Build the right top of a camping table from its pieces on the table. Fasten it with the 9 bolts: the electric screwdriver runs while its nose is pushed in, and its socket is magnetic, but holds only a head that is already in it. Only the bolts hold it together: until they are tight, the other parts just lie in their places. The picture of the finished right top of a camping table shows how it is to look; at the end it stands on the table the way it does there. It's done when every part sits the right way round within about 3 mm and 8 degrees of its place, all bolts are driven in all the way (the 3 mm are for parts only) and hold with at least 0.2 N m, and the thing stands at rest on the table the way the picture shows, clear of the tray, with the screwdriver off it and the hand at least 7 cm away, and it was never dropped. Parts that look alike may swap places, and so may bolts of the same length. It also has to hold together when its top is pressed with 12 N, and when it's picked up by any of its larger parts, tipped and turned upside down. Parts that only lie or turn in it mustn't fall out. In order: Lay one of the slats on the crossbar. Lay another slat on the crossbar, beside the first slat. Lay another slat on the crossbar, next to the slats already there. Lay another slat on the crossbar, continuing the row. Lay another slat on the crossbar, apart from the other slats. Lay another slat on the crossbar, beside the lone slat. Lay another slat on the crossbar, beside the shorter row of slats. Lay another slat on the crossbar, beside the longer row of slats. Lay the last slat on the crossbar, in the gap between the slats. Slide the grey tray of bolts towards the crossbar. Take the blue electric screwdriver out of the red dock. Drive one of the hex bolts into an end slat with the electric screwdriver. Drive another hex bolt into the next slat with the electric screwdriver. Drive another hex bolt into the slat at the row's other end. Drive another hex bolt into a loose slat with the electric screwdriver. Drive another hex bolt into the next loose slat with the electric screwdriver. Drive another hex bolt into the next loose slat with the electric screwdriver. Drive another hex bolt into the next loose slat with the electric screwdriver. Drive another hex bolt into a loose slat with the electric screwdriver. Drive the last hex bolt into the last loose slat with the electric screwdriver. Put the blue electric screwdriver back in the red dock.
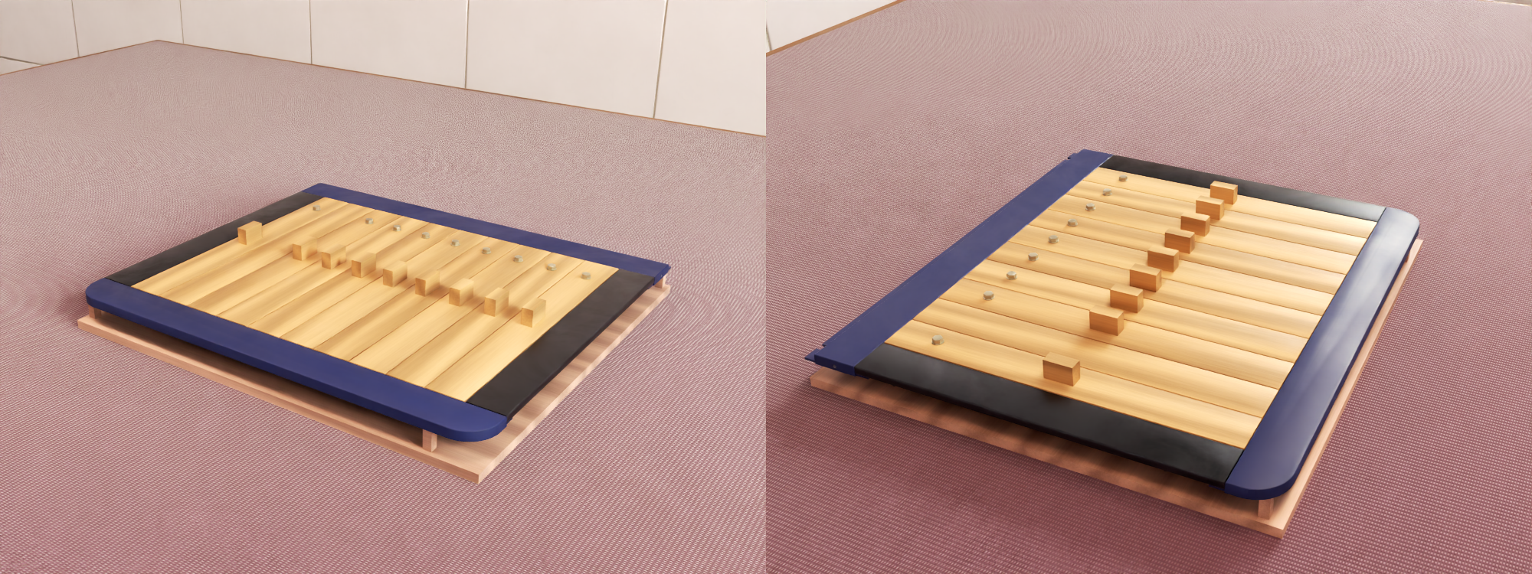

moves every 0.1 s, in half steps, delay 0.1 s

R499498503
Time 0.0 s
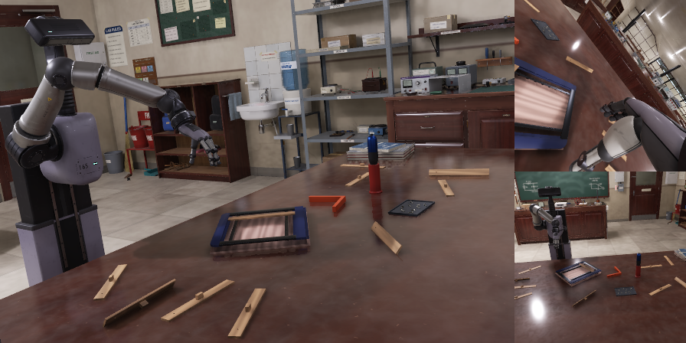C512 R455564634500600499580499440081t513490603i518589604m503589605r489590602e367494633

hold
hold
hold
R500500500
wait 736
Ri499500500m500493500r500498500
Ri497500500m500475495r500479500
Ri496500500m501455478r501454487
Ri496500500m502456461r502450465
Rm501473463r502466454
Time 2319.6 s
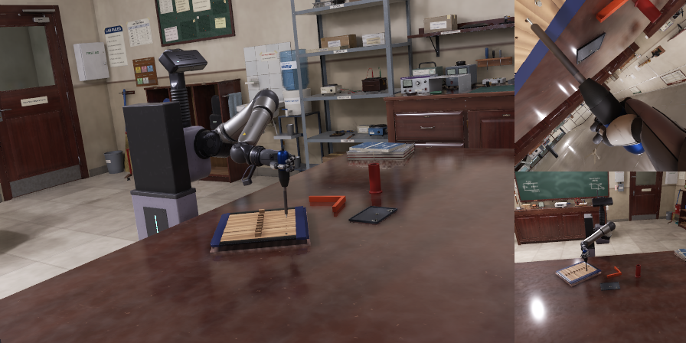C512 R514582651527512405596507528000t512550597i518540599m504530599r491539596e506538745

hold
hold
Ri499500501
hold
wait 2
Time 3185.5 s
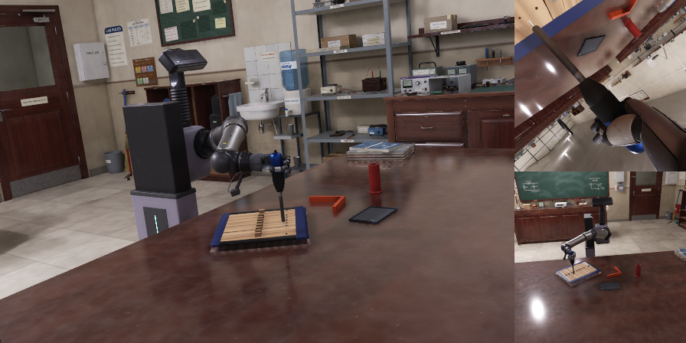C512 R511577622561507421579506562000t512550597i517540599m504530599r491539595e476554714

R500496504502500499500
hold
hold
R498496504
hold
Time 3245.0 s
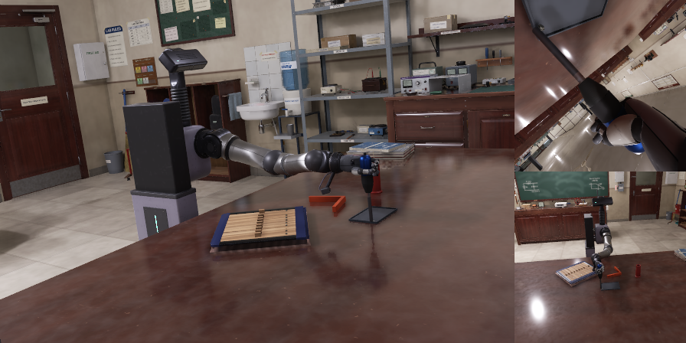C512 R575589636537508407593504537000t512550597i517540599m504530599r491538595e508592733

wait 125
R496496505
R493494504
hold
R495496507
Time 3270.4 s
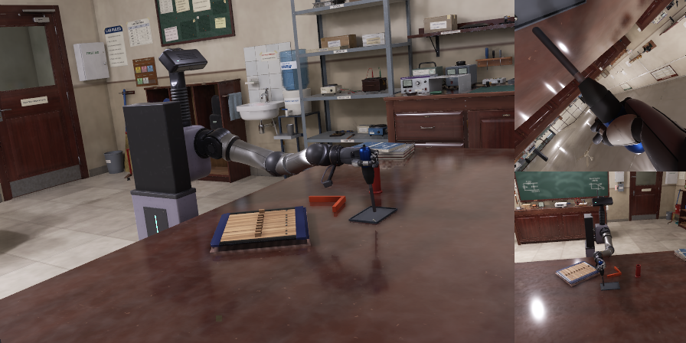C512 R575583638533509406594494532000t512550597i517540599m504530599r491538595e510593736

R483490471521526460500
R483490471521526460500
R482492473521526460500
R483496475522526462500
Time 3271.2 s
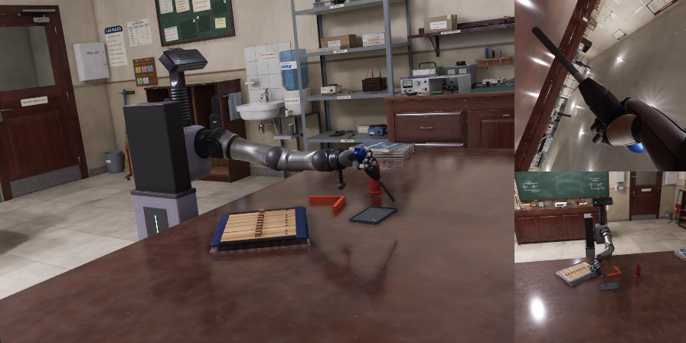C512 R570583628510522403587450498000t512550597i517540599m504530599r491538595e511588735

R476512486529528470500
R475514489531530470500
R476518491532530472500
R475520493535530473500
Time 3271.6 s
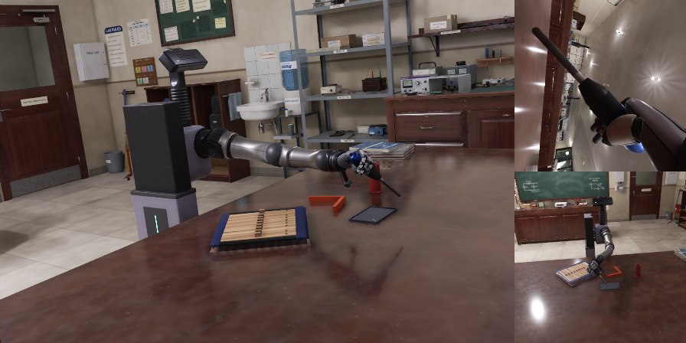C512 R567586625500537407575438476000t512550597i517540599m504530599r491538595e511585735

R476520498536528474500
R475518501537528476500
R475514505538528478500
R475512510539528480500
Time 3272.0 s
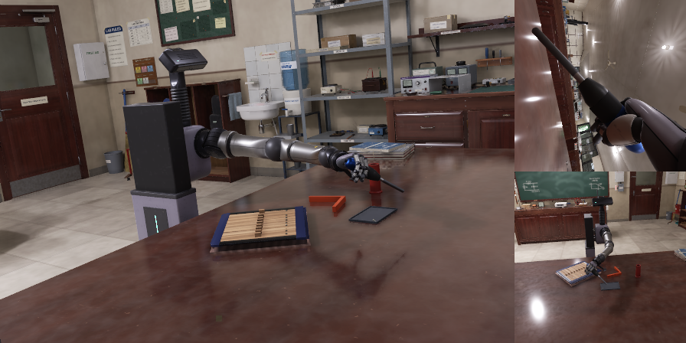C512 R563590624492554416560436453000t512550597i517540599m504530599r491538595e511580734

R477508516539528480500
R479504524540528481500
R479500528541528483500
R480496533542526485500
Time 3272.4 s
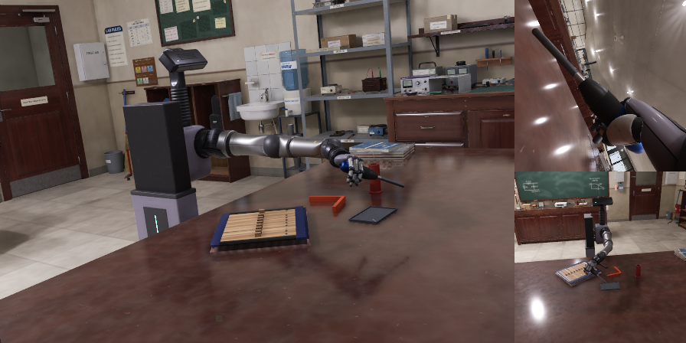C512 R559592627487574434542444429000t512550597i517540599m504530599r491538595e509575731

R480486537541526483500
R477476541543526482500
R477462548542526480500e487462489
R477450552542526480500
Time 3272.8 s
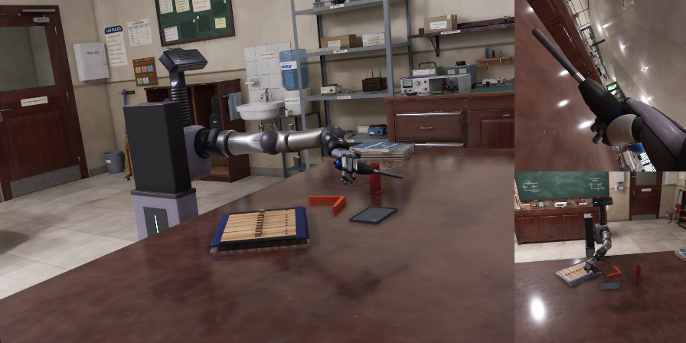C512 R557590632486587452528457414000t512550597i517540599m504530599r491538595e507572729

R478440557539526480500e489454497
R474434559538526478500
R473434557538526473500
R477436555536526470500
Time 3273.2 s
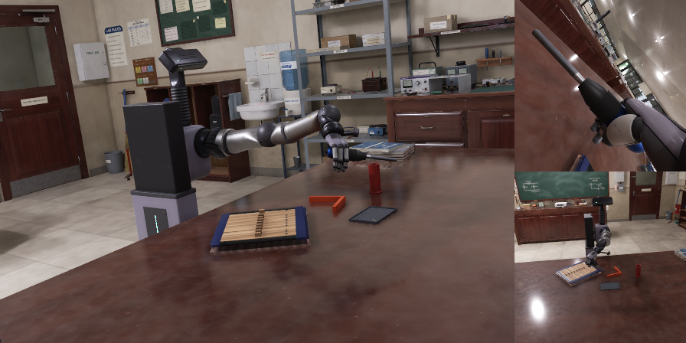C512 R553582640490596474510475404000t512550597i517540599m504530599r491538595e505565728

R480440553535526468500
R481446550532526468500
R482456545531524466500
R486466540531524466500
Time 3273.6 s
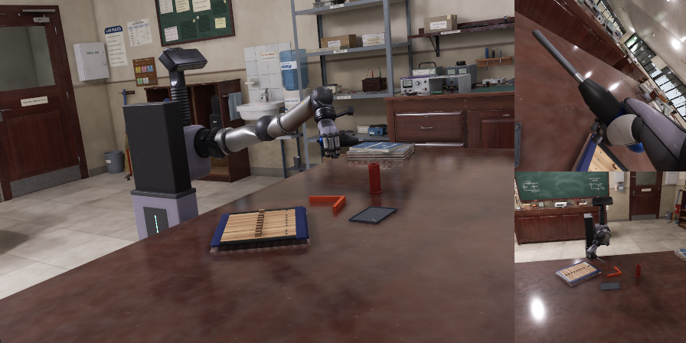C512 R551573648504600493494493400000t512550597i517540599m504530599r491538595e504559729

R490478534533522465500
R490488531532522463500
R493498527532522463500
R494506526531522466500
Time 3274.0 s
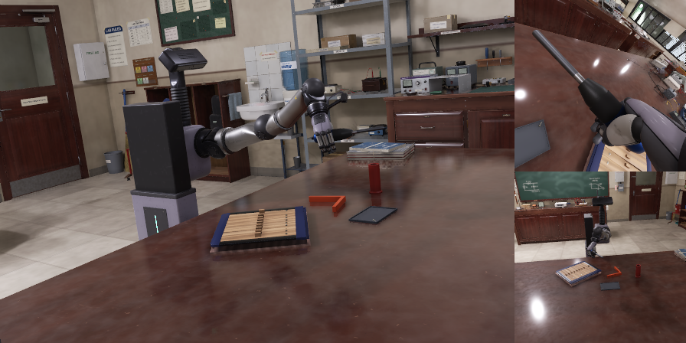C512 R550570653524597509482513403000t512550597i517540599m504530599r491538595e503558728

R499510526532522468500
R499512526534522467500
R501516525534522467500
R503522526535520468500
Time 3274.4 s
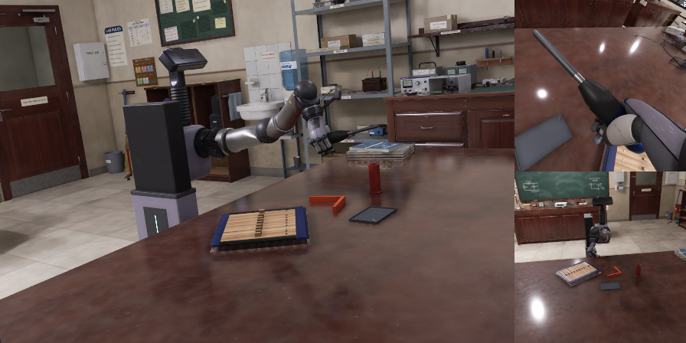C512 R550572656543587522475535410000t512550597i517540599m504530599r491538595e504561728

R508528526536520470500
R511532526536520470500
R513534527536522470500
R513534527535522473500
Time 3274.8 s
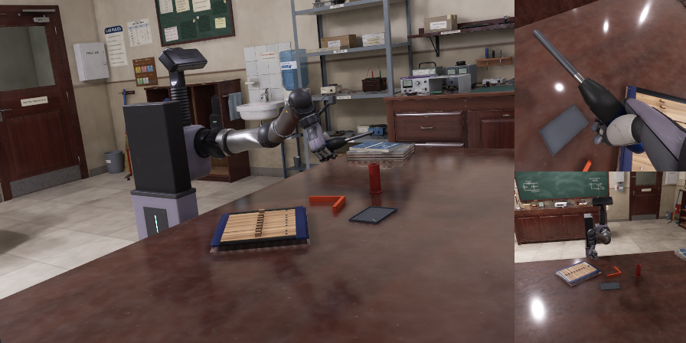C512 R552577660561573532473557422000t512550597i517540599m504530599r491538595e506566729

R516534528535520473500
R515536530536520474500
R517538534539520475500
R520538535540520477500
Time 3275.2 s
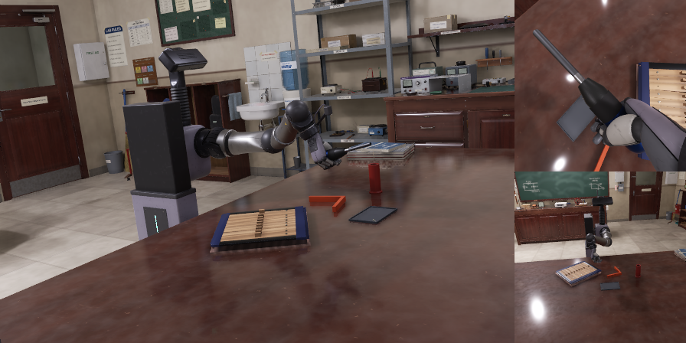C512 R554583664575555537475575439000t512550597i517540599m504530599r491538595e508571731

R524538537540520477500
R525536539541520479500e513542518
R524536542541518479500
R525536543542518480500
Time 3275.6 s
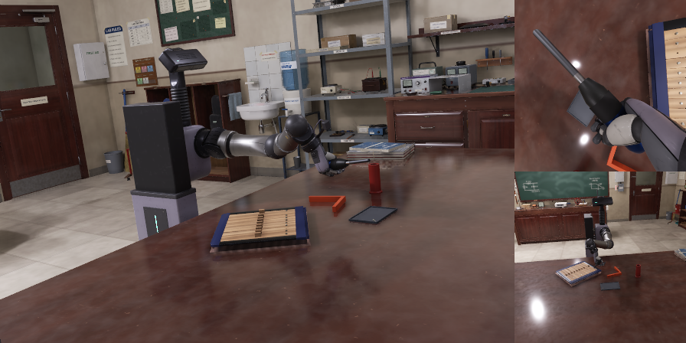C512 R558589669585535539480590461000t512550597i517540599m504530599r491538595e511577733

R524536546543518482500e521524532
R525536550544518484500
R527536551544518484500e527506542
R528536553544518484500
